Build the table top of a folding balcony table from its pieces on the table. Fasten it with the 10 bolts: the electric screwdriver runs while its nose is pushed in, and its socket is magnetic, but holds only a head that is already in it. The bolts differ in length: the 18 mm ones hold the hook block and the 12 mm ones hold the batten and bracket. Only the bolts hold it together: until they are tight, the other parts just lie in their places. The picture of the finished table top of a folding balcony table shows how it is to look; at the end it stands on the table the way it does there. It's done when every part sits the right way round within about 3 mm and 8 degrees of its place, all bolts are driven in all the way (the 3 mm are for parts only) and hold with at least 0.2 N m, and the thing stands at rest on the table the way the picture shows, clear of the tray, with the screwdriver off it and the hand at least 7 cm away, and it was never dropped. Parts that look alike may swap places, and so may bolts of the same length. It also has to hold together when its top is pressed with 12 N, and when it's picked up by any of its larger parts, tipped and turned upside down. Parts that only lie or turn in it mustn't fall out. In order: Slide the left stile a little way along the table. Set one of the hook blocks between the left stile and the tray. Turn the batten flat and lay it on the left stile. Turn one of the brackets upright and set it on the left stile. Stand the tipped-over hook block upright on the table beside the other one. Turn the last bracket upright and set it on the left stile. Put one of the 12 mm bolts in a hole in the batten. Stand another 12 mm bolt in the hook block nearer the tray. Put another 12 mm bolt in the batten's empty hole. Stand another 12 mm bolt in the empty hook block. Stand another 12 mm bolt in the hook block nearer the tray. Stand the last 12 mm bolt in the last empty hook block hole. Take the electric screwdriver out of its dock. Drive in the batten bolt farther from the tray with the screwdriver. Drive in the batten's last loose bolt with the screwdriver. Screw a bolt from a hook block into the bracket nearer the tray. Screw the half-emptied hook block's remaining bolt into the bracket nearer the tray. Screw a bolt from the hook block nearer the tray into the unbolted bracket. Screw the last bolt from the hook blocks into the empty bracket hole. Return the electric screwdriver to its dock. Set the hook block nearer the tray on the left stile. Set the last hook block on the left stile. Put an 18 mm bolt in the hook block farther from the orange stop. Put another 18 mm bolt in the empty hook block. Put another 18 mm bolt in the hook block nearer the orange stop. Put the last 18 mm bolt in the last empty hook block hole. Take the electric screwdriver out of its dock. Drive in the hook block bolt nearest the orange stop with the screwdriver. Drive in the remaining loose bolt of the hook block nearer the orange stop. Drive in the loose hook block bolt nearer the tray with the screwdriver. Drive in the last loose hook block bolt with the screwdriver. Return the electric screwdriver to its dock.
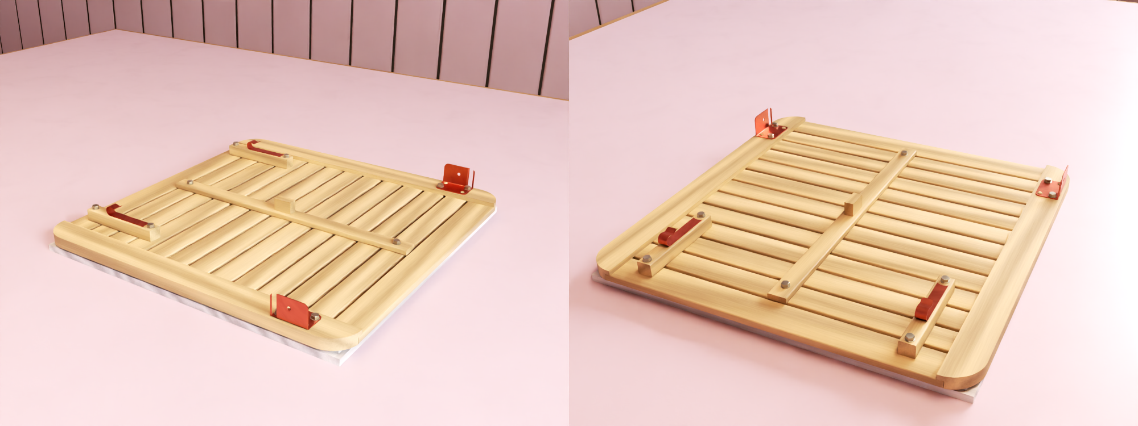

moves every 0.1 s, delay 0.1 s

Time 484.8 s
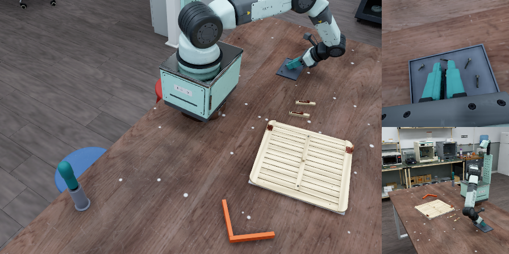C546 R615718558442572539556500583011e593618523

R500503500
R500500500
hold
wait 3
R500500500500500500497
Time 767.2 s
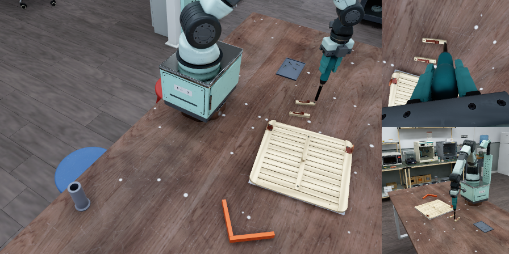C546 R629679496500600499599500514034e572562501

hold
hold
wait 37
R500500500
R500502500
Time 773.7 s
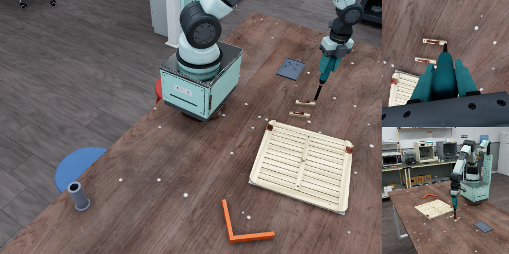C546 R629678496500600499599500515034e571561501

hold
hold
hold
hold
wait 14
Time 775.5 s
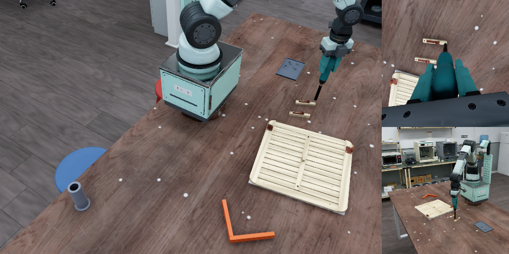C546 R629678496500600499599500515034e571561501

hold
hold
hold
hold
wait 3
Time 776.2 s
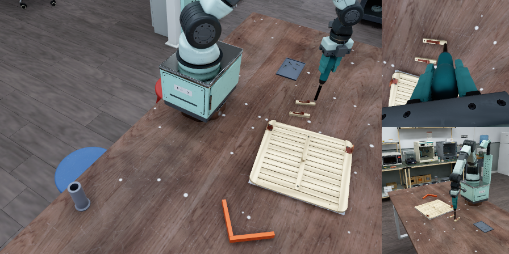C546 R629678496500600499599500515034e571561501

hold
hold
hold
hold
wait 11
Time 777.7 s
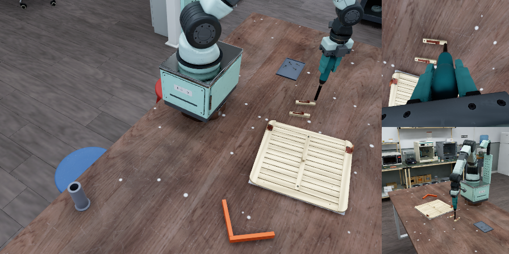C546 R629678496500600499599500515034e571561501

hold
hold
hold
hold
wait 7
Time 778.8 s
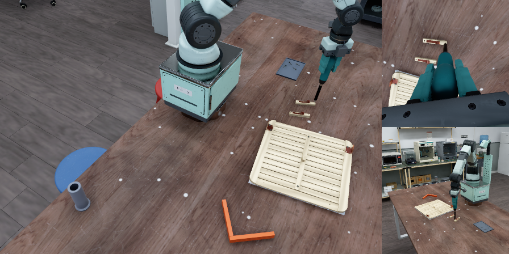C546 R629678496500600499599500515034e571561501

hold
hold
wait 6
R501493498
R501485495
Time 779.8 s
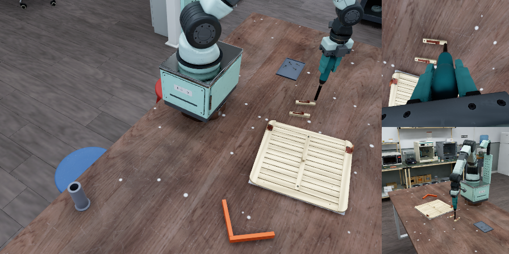C546 R629678496500600499599500515034e571561501

R503479485
R506478472
R508481462
R509484456
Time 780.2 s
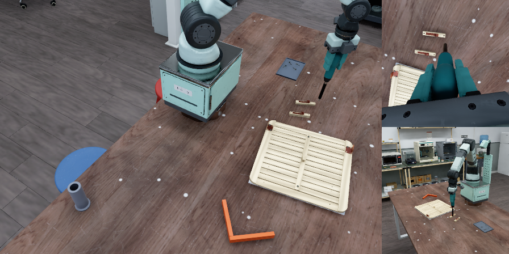C546 R630670489500600499599500515034e569558498

R509488453
R509491452
R510494452
R510496451
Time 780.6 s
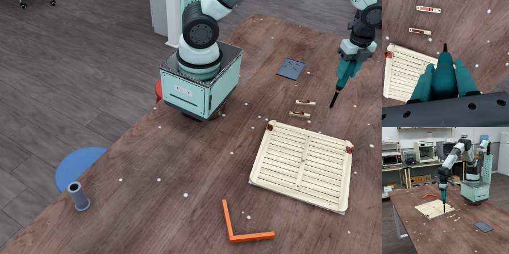C546 R634665469500600499599500515034e570559488

R510499451
R510501451
R509504453
R509507456
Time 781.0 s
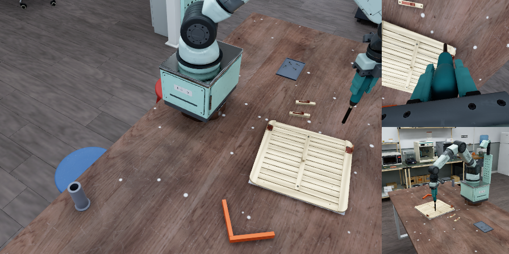C546 R638665447500600499599500514034e574564477

R508511461
R506514469
R504516480
R502515491
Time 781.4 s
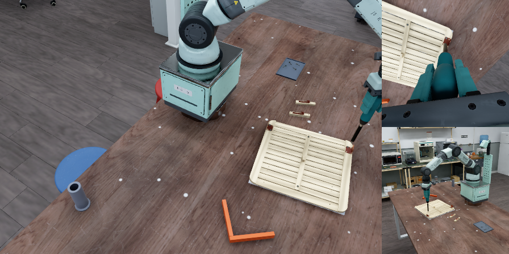C546 R641669430500600499599500514034e579572467

R500510497
R500505499
R500500500
hold
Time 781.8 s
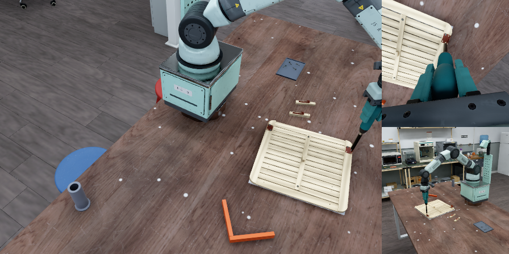C546 R642674428500600499599500514034e581576465

hold
hold
hold
hold
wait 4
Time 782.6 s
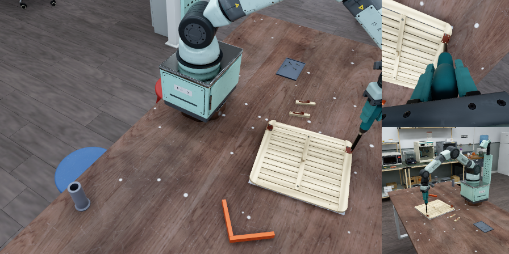C546 R641674428500600499599500514034e580575465

hold
hold
hold
hold
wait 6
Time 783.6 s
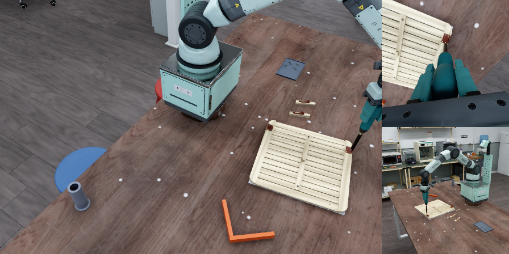C546 R641674428500600499599500514034e580575465

hold
hold
hold
hold
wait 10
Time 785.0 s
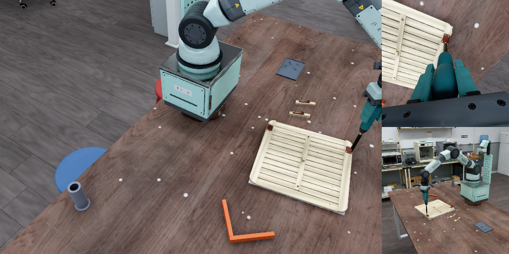C546 R641674428500600499599500514034e580575465

hold
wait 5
R500501500
R500502500
R500504500
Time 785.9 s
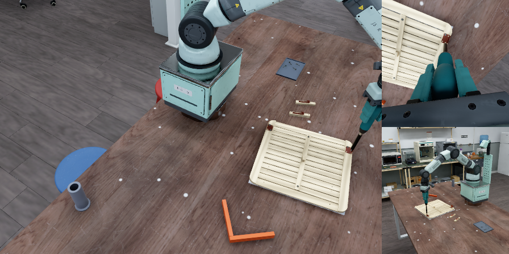C546 R641675428500600499599500514034e581576465

R500504500
R500503500
R501502500
R501503500
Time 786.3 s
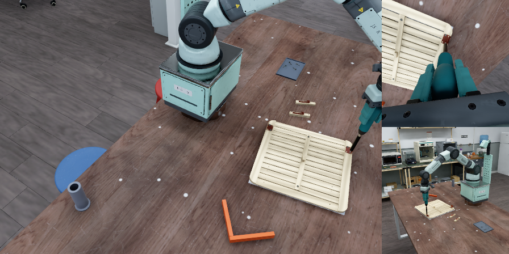C546 R642676428500600499599500514034e581576465

R500504500
R500505500
R500505500
R500504500
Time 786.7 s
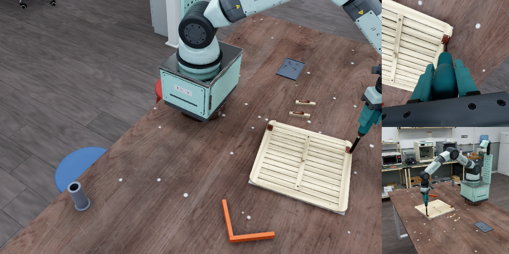C546 R642679428500600499599500514034e582578465

hold
R500499500
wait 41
R500498499
hold
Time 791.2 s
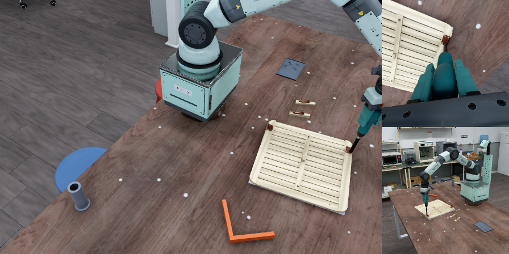C546 R642679428500600499599500514034e582578464

hold
R500500500
R500501500
R500502500
R500499500
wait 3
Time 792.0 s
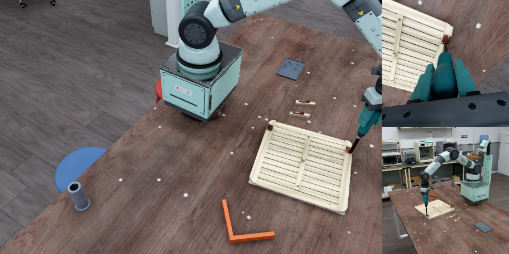C546 R642679428500600499599500514034e582578464

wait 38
R500500500
R500503500
R500507500
R500509500
hold
hold
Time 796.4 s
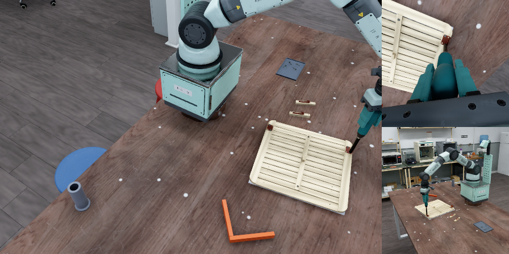C546 R642680428500600499599500514034e582579464

hold
R499506500
hold
hold
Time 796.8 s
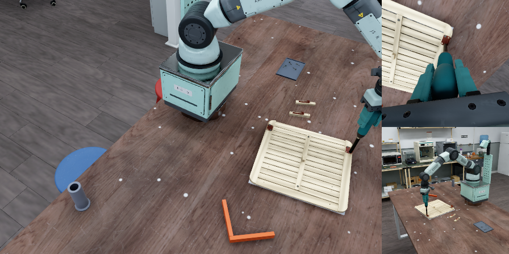C546 R642680428500600499599500514034e582579464

R500506500
hold
R499507500
hold
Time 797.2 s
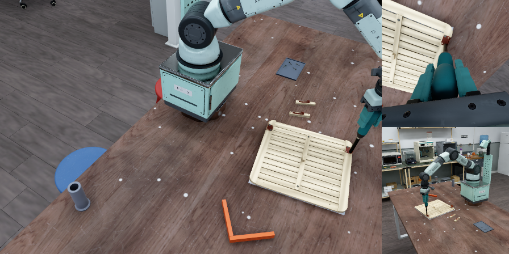C546 R642680428500600499599501514034e582579464

hold
hold
hold
hold
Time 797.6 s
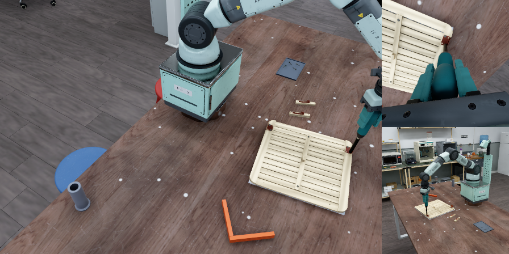C546 R642681428500600499599500514034e582579464

hold
hold
hold
R500507500
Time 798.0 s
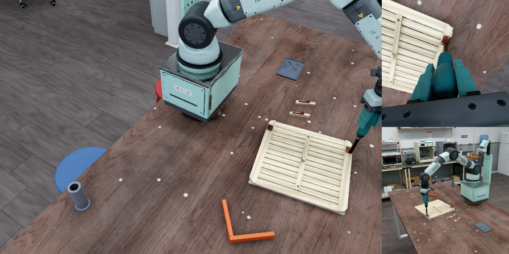C546 R642681428500600499599500514034e582579464

hold
hold
R499506500
hold
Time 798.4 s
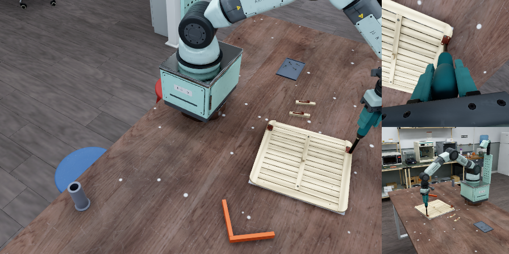C546 R642681428499600499599501514034e583579464

R499507500
hold
hold
hold
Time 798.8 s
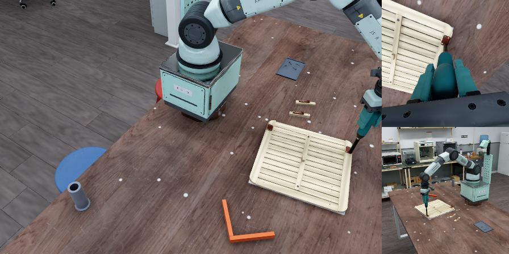C546 R642681428500600499599500514034e583579464

hold
hold
hold
hold
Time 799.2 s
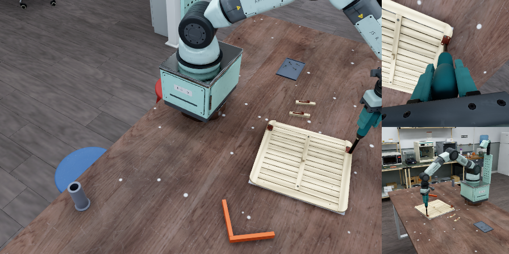C546 R642681428500600499599500514034e583579464

hold
R500507500
hold
hold
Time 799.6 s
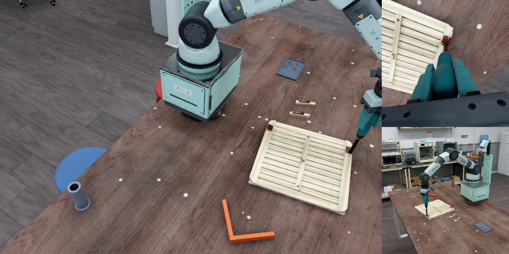C546 R642681428499600499599501515034e583579464

hold
R499506500
hold
hold
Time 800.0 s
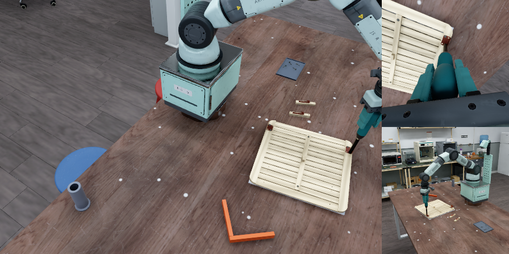C546 R642681428500600499599500515034e583579464

hold
hold
hold
R500502500500499500500
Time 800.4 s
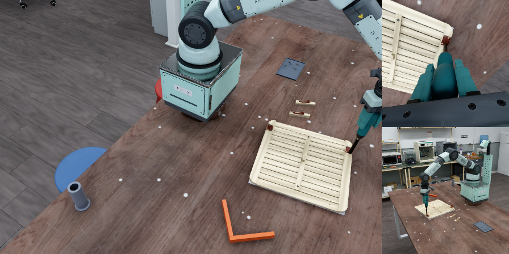C546 R642681428500600499599500515034e583579464

R500497500500498500500
R499495500499497500500
R499494500
R500493500500499500500
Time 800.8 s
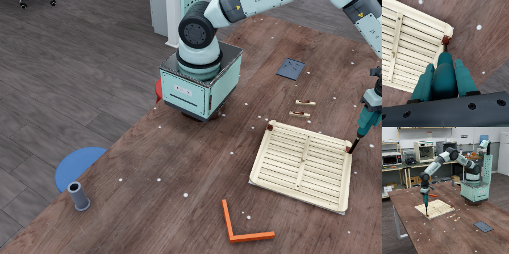C546 R642680428500600499598500518034e582578464

R500495499
hold
R500499500
hold
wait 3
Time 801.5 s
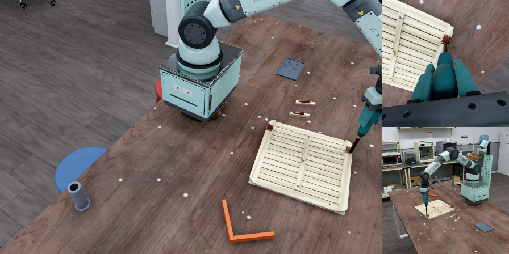C546 R642679428500600499598500518034e582578464

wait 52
R500496500
R499486499
R493477496
R478475490
R464477484
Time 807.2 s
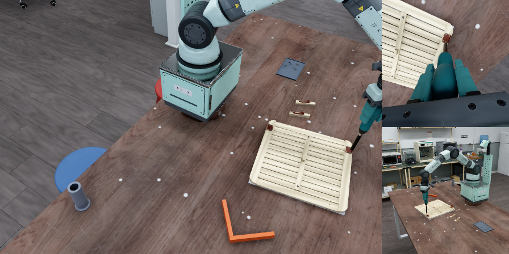C546 R640673427500600499598500518034e580575464

R456481481
R451484481
R450487481
R449488480
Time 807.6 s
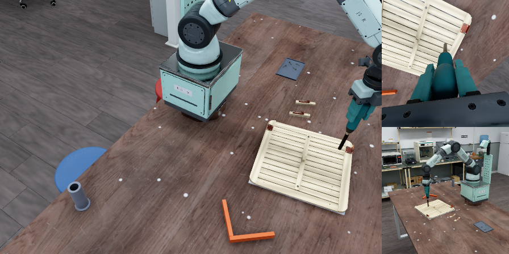C546 R622665420500600499598500518034e568562462

R449490481
R449491481
R450493482
R449493483
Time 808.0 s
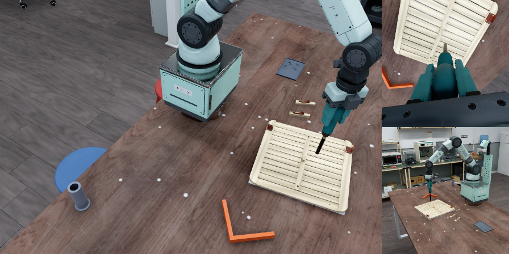C546 R600661412500600499598500518034e555553460

R448493483
R448493483
R448493484
R448493485
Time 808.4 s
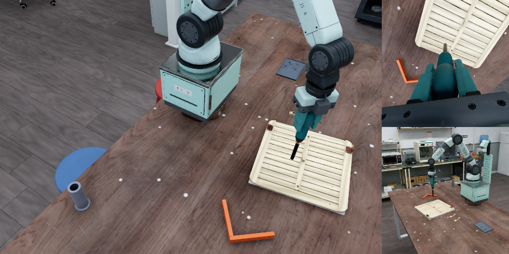C546 R577658404500600499598500518034e543548458

R447494485
R448495486
R448495487
R447495487
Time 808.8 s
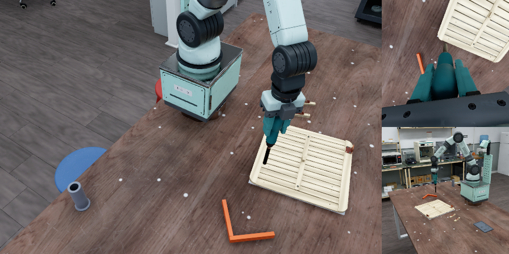C546 R554656398500600499598500518034e533544457

R446495487
R446496488
R446497489
R446497489
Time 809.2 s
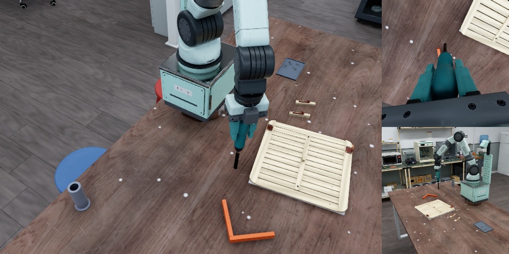C546 R531654393500600499598500518034e524543455

R446496489
R446496490
R446497491
R446497491
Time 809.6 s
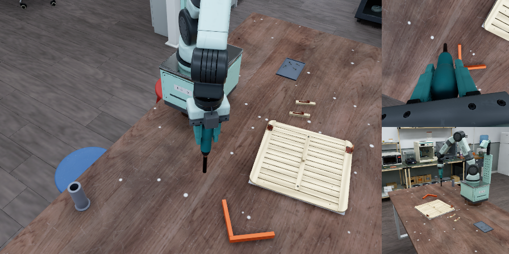C546 R508653389500600500598500518034e517543452

R446497492
R447497491
R446498492
R447498493
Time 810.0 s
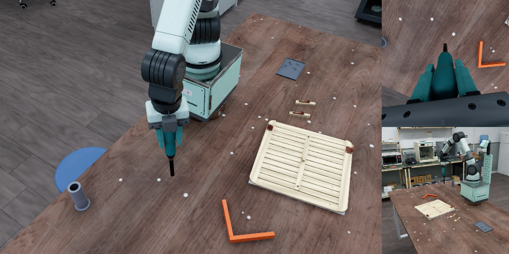C546 R484652385500600500598500518034e509546446

R445498493
R445498493
R446499495
R446499496
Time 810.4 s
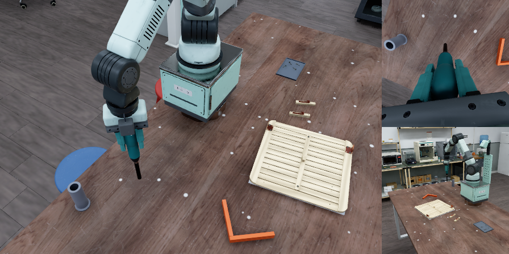C546 R460652382500600500598500518034e500550440

R445500496
R446501496
R445502497
R447504498
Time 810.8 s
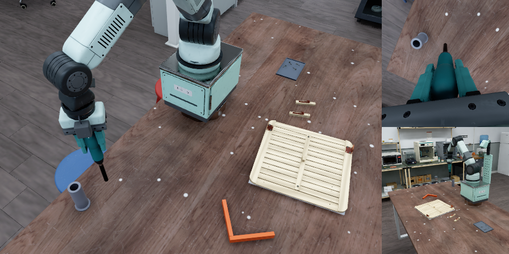C546 R436652381501600500598499518034e487557433

R451511498
R461522499
R480537500
R495545499
